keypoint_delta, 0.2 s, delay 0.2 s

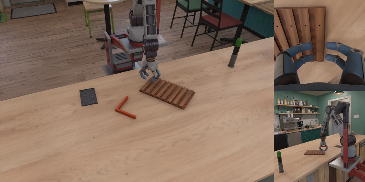R 81 885 1133, 0 100 0, -85 0 53, 32, tips 18 -24 130, 18 24 130, -18 24 130, -18 -24 130. Base. Camera 928, 0 66 75, 100 0 0

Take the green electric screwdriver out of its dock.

R535452513523501495477501505t500489505i500511505m500511505r500489505 B500500500
